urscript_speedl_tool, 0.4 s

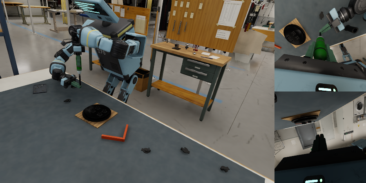R -369 594 1127, 90 22 -38, 39 1 92, 2. L -360 411 1122, 1 100 0, -27 0 96, 33. Base. Camera 1466, 4 47 88, 100 -10 0

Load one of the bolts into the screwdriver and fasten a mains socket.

speedl(in_tool([0.000, 0.000, 0.000, 0.00, 0.00, 0.00]), a=5) # right
rq_move(255) # right
speedl(in_tool([-0.007, 0.003, 0.002, 0.00, 0.01, 0.81]), a=5) # left
rq_move(255) # left
set_base([0.000, 0.000, 0.000])
